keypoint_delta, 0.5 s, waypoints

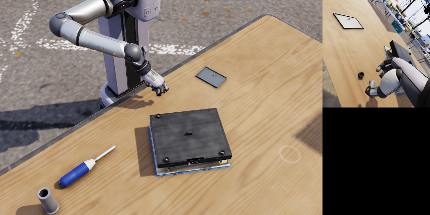R -6 982 915, 0 100 10, 88 5 -48, 17, tips 14 19 90, 14 60 92, 5 37 63, -9 34 55. Base. Camera 1788, 1 77 64, 100 -1 0

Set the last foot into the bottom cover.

R511538518496500501503500496t500500500i500500499m500500500r500500500 B500500500
